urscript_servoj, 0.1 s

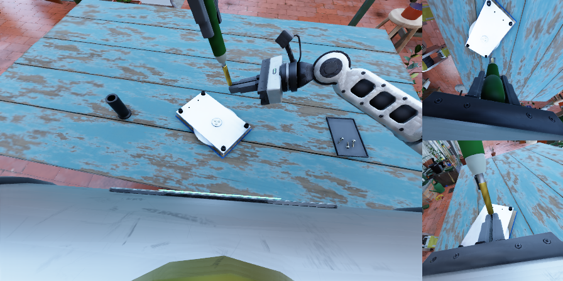R joints 42 48 -55 111 99 -44 136, 424 -37 913, 15 87 -46, 98 -17 0, 3. L joints 107 29 -90 93 117 -81 -43, 435 28 1064, -6 -35 -93, 96 -29 5, 34. Torso joints 383. Base. Head 4 64. Camera 102 4 1235, 44 3 -90, 7 -100 0
servoj([0.7320, 0.8408, -0.9634, 1.9375, 1.7205, -0.7622, 2.3798]) # right
rq_move(249) # right
servoj([1.8661, 0.5107, -1.5658, 1.6202, 2.0466, -1.4068, -0.7524]) # left
rq_move(175) # left
set_torso([0.383])
set_base([0.000, 0.000, 0.0000])
set_head([0.0703, 1.1180])

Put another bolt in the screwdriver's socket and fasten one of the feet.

rq_move(214) # right
rq_move(255) # left
set_base([0.000, 0.000, 0.0004])
